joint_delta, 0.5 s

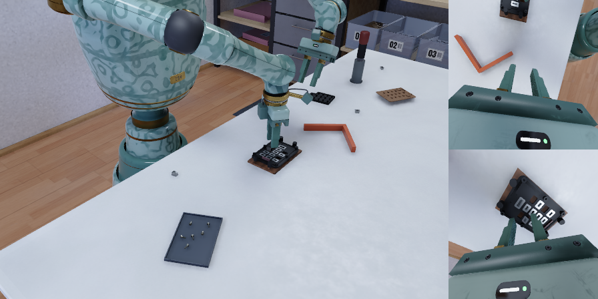R joints 88 -10 -120 65 -105 71 5, 450 77 806, 0 0 -100, 79 -62 0, 32. L joints 65 72 -75 108 -103 76 -83, 413 300 900, 0 -43 -90, -100 1 0, 32. Torso joints 335. Base. Camera 1016 -773 1446, -55 62 -55, 75 66 0

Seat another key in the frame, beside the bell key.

R493520521517469516843500 B500500500
